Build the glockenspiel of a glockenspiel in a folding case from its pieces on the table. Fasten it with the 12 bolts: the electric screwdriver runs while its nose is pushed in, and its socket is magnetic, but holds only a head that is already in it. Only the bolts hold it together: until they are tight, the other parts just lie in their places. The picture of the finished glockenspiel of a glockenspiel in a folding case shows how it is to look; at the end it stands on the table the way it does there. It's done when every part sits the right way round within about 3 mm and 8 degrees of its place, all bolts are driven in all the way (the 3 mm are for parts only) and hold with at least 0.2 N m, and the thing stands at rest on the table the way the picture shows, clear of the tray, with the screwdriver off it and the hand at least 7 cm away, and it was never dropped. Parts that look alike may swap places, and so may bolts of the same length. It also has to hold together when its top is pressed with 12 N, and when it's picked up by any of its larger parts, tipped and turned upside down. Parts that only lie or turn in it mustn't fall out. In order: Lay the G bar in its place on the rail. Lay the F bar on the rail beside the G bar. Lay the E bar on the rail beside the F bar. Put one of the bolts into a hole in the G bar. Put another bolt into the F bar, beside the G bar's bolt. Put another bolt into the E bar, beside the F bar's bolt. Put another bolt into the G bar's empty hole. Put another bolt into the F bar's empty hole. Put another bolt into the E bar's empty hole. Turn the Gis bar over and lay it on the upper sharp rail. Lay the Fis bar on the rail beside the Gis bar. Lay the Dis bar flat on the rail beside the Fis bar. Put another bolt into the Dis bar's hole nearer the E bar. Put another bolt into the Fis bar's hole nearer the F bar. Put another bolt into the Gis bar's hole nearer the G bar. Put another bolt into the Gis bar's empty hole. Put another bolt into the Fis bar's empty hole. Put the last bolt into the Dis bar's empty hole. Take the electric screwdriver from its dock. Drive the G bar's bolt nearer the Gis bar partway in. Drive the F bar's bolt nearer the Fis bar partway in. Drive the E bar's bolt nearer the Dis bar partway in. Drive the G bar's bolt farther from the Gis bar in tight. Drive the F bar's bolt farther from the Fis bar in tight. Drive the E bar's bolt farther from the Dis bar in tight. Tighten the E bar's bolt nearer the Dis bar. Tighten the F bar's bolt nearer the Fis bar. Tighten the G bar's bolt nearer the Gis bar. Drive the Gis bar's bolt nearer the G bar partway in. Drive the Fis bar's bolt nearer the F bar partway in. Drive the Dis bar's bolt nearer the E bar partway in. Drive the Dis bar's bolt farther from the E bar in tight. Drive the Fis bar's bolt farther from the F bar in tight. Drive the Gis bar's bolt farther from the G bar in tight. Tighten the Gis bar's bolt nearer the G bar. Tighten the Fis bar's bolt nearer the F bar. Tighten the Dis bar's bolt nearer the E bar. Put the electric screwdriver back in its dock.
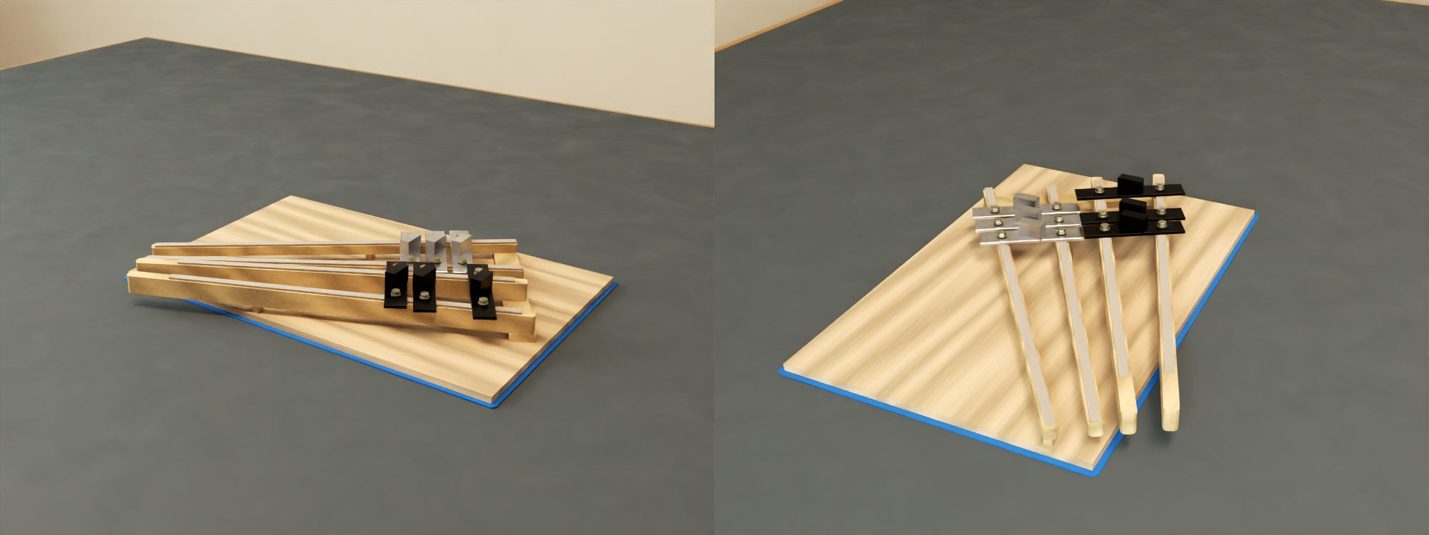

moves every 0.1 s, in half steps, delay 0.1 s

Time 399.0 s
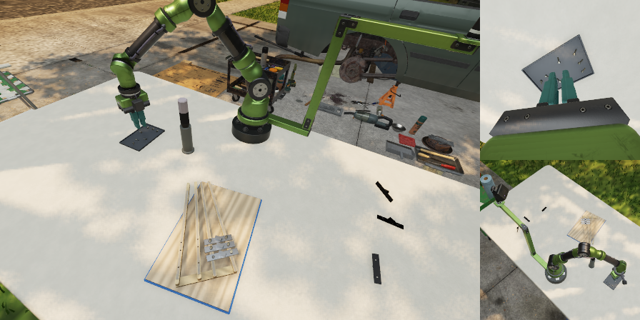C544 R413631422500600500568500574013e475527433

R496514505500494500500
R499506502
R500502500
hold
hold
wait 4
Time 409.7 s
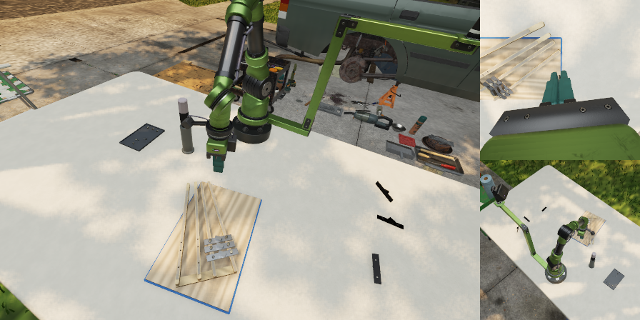C544 R494621358500600500511500599006e507515418

R550556463498490499500
R538552471500492500500
R525542481
R513530490
R505518494
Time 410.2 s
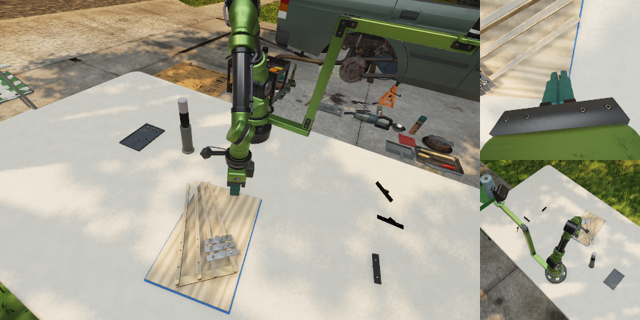C544 R506636350500600501502499600006e504522403

R501512498
hold
R499502502500498500500
hold
hold
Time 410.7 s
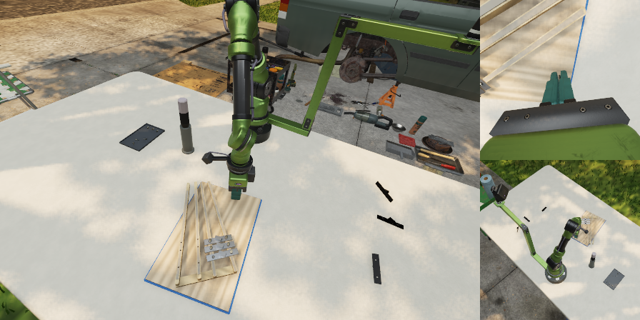C544 R507639349500600500502500600006e503524401

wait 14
R500504500
R500508500
hold
R500502500
hold
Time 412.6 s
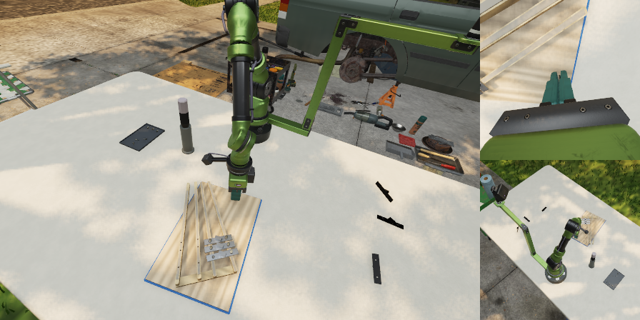C544 R507640349500600500502500600006e503524400

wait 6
R500500500500500500514
R500500500500500500509
hold
hold
hold
hold
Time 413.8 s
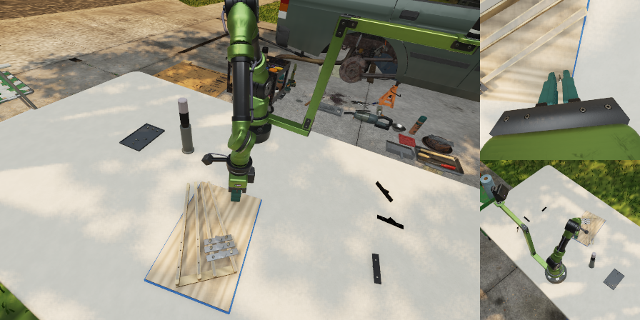C544 R507640349500600500502500600015e503524400

hold
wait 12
R500498500
R500494500500500503500
R500490500499500507500
R500490500500500516506
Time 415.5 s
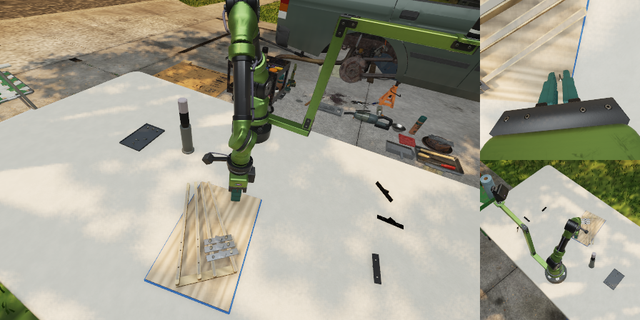C544 R507639349499600500502500600015e503524400

R500490500502500527500
R499492502500502538500
R499494502501502547500
R499494502502500552500
R499492502501500557500
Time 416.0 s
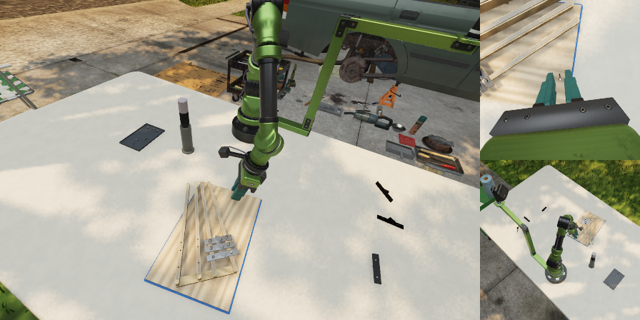C544 R507637350467594501502499600021e516522398

R500492500501500557500
R500494500501500557500
R500496500502502555500
R502496501502502555500
R502496501502500552500
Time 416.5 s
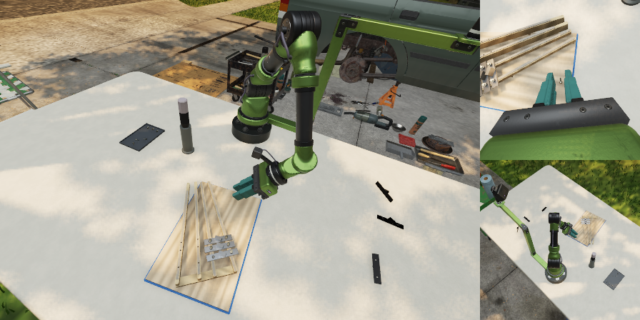C544 R507635350424564503503499600021e536531388

R502496501501500544500
R502498501500500536500
R502498501501500524500e525534484
R502500501500500513500
hold
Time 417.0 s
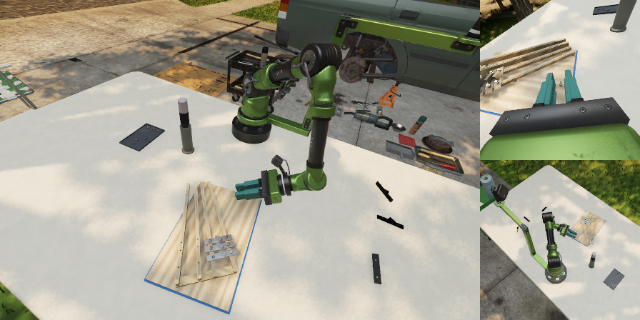C544 R507634350407536503504500600021e551544381

hold
R500500500
R500500500502500501500
hold
R500500500500500500500
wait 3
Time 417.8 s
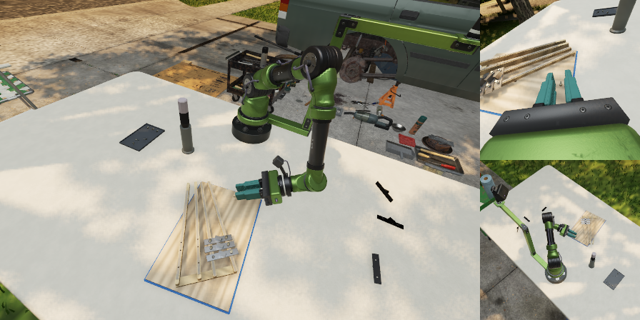C544 R507634350406534503504500600021e551545381

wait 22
R498504499
R497508498
R497510498
R497510498
R498508499
R500506500
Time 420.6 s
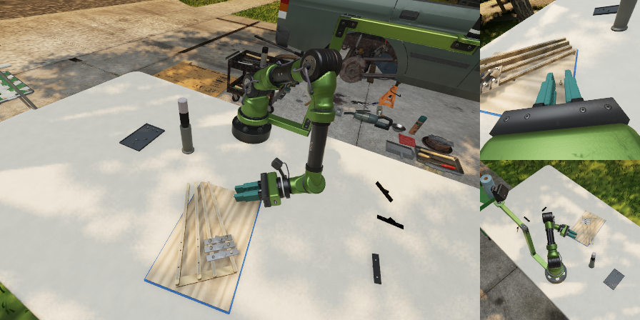C544 R507636349406534503504500600021e551547380

hold
hold
hold
hold
hold
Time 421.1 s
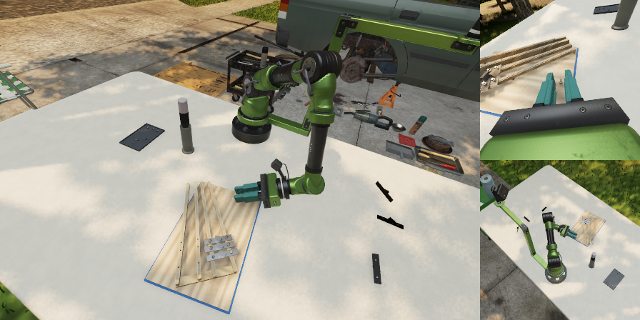C544 R507637349406534503504500600021e552547379

hold
hold
hold
hold
hold
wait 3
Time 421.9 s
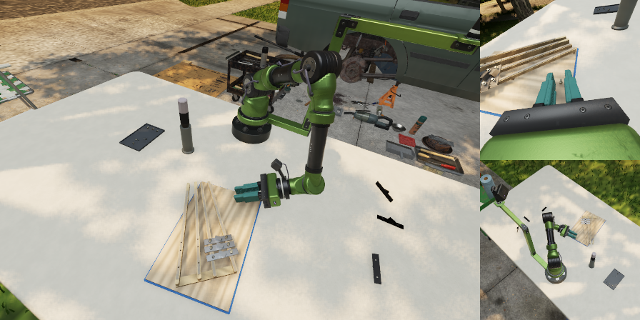C544 R507637349406534503504500600021e552547379

hold
R500500500500500500479
hold
hold
hold
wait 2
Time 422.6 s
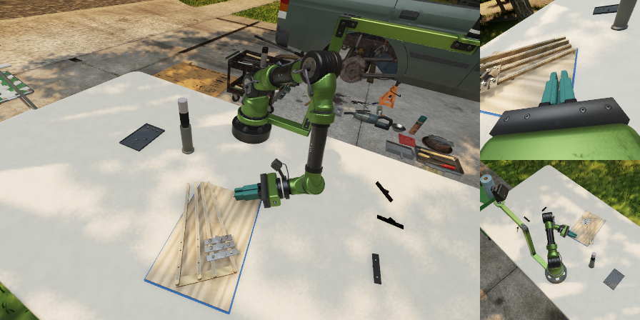C544 R507637350406534503504500600006e552547379

hold
hold
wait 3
Re517502508
hold
hold
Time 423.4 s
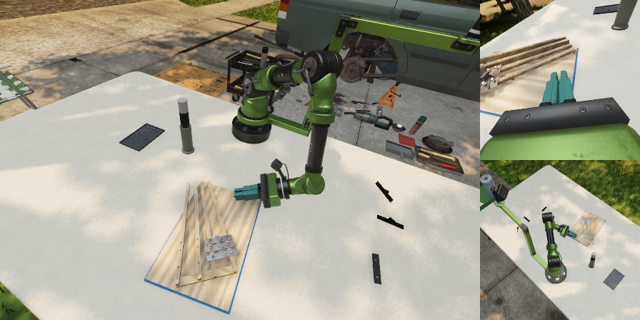C544 R507637349406534503504500600006e553547380

hold
hold
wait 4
R500496500
R500492500e486492499
R500484500
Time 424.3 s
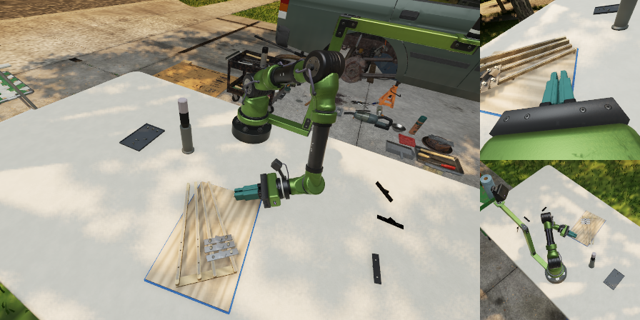C544 R507637349406534503503500600006e554547380

R500478500498500499500
R498474499494502498500e487478510
R497476498487506497500
R497478495475512496500
R496482492463518492500
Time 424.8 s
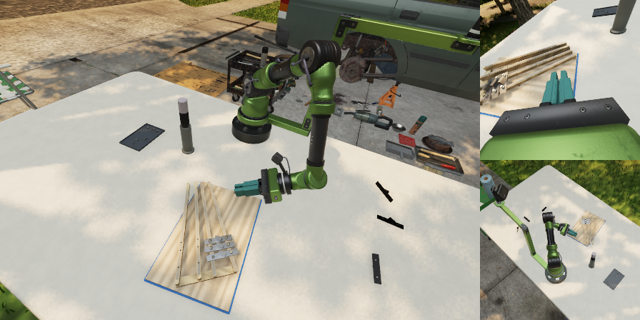C544 R507631349407536503505505600006e550542382

R494486488453522489500
R494488488446526488500
R494490488441530487500
R494490485441532487500
R495492483444534487500
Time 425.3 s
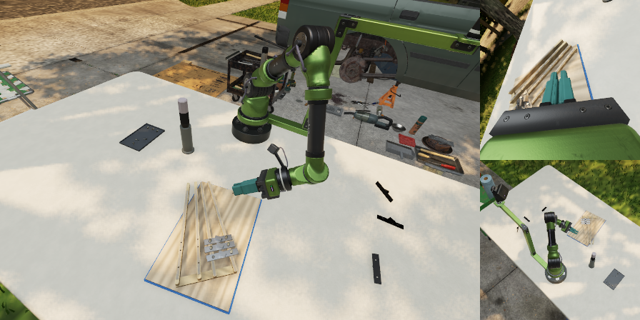C544 R505627346412547505529546584006e544536385

R497492485444536487500
R498492483446536488500
R498492483447538486500
R499494482447540486500
R498494480450542486500
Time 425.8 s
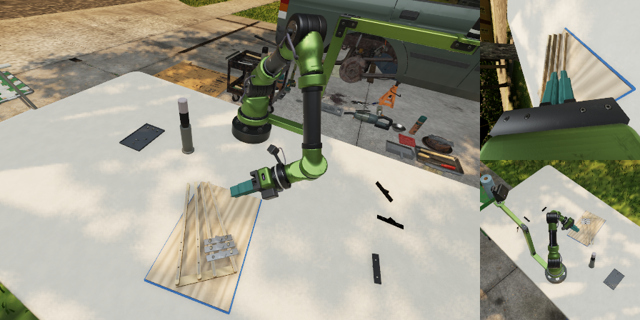C544 R504625342420560505558573536006e539531388

R499494479451544487500
R499496479453546489500
R499498479454548487500
R499500476456548488500
R500500474456550488500
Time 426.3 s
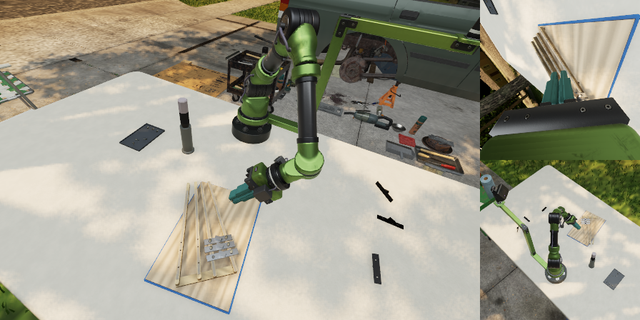C544 R504624336431572507569568474006e535530389

R499502476459552488500
R499502476461552488500
R498502473463552489500
R498502473463554489500
R498502473463556489500
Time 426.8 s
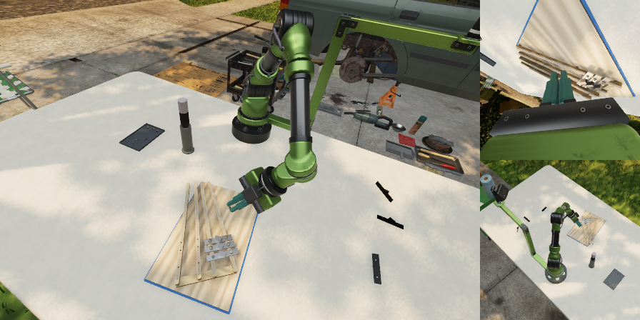C544 R504624329443582508548541423006e532531387

R497502472466558488500
R494500472470558489500
R494498472471558488500
R495498471473560489500
R494500472475560490500
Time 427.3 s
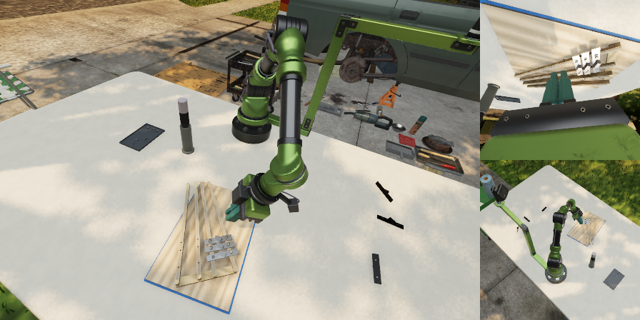C544 R503624322457590509501510401006e529534384

R494500472476560489500
R491498473479562488500
R489498471480564490500
R489498471482564491500
R488498473485564490500
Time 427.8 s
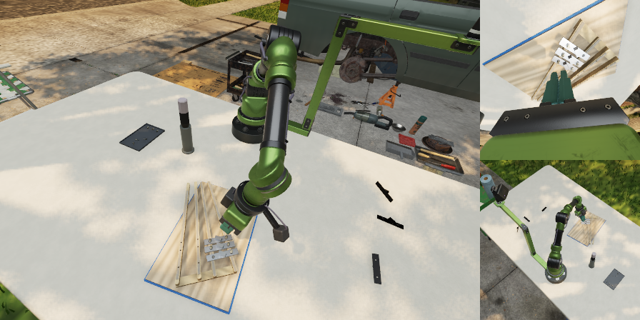C544 R501624314472596510444492417006e525538379

R490500474487564490500
R487500475489564489500
R486500476490564490500
R486502479492564491500
R487508477495564491500
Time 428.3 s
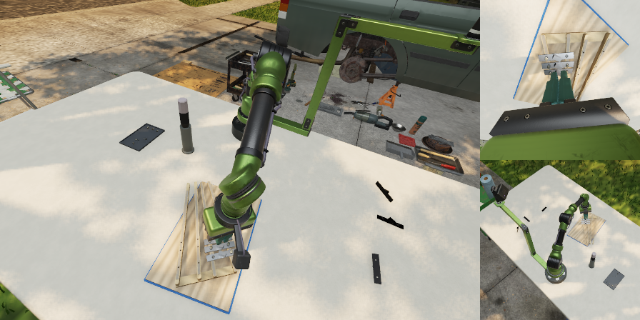C544 R497624307488599511406492466006e521546374

R488512480497560490500
R490516484498550493500
R491518488498536496500
R493518492500522497500
R498516496500510497500
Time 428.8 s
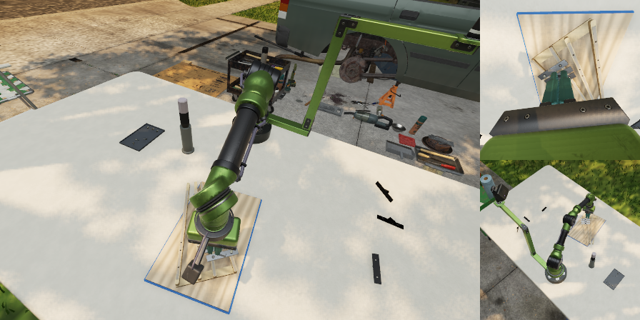C544 R494627302501599510401499516006e516555369

R501512498
R500506500
R500502500500500500500
hold
hold
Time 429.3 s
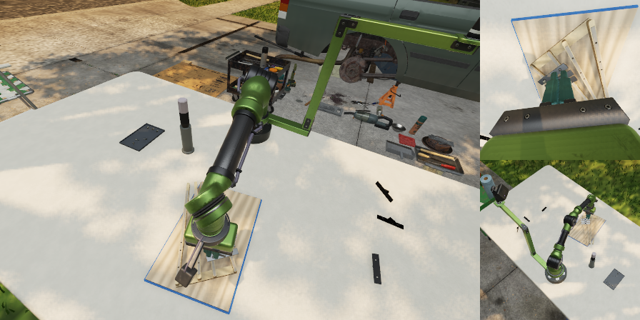C544 R494630301502599510402500520006e515557369

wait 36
R498502496
R497504490
R497508490
R497510490
R497510490
R499512494
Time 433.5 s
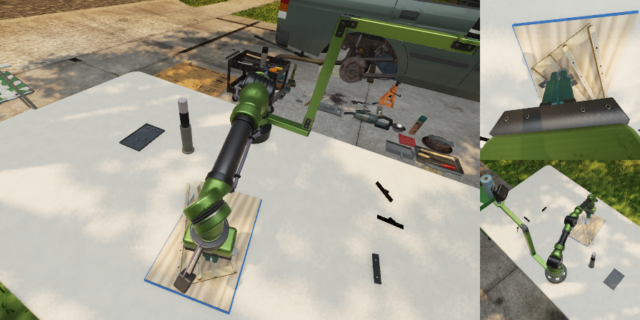C544 R493631299502599510402500520006e514560367

R500510497
R500510500
R500508500
hold
R500504500
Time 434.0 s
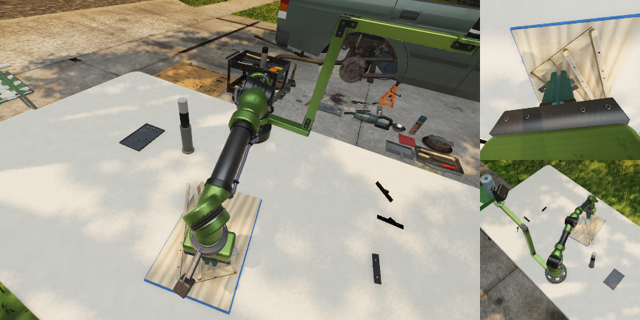C544 R493634299502599510402500520006e513563366

R500504500
hold
hold
hold
hold
